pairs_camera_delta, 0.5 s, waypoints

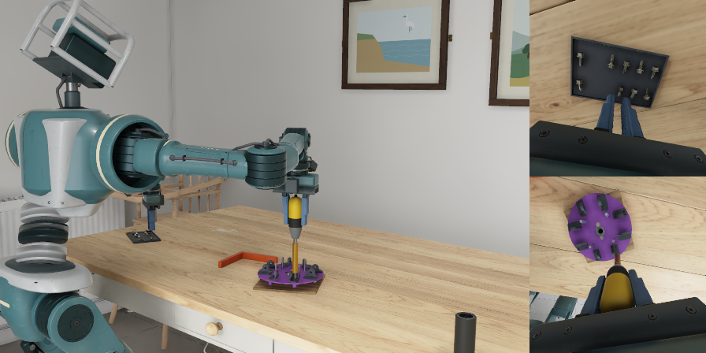R 80 113 1630, 0 99 15, 95 5 -32, 36. L -407 179 2264, 0 99 14, -34 -14 93, 12. Base. Camera 543, 0 -99 -14

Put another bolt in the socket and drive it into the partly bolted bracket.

R: position x=-2 y=+3 z=-1 grip=-36 | L: position x=-3 y=+17 z=+2 | base forward=+0 left=+0 turn_left=+0.0
